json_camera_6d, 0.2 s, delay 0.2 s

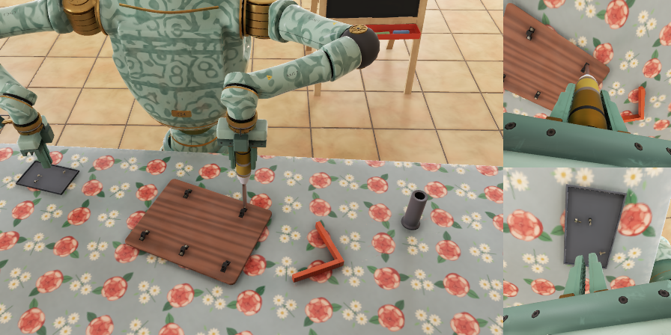R -566 -15 1349, 6 72 69, -7 -69 72, 8. L -20 -11 1176, 1 71 70, 100 4 -6, 37. Base. Camera 1012, -1 -71 -71
{"right": {"position": [-0.566, -0.015, 1.349], "rotation": [-0.996, 0.087, -0.010, -0.067, -0.688, 0.722], "gripper": 0.008}, "left": {"position": [-0.020, -0.011, 1.176], "rotation": [0.077, -0.699, 0.711, 0.997, 0.044, -0.064], "gripper": 0.037}, "base": [0.000, 0.000, 0.000]}

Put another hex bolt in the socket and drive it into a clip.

{"right": {"position": [-0.598, 0.007, 1.386], "rotation": [-0.993, -0.073, 0.088, 0.114, -0.706, 0.698], "gripper": 0.009}, "left": {"position": [-0.020, -0.012, 1.175], "rotation": [0.077, -0.698, 0.712, 0.997, 0.045, -0.064], "gripper": 0.027}, "base": [0.000, 0.000, 0.000]}
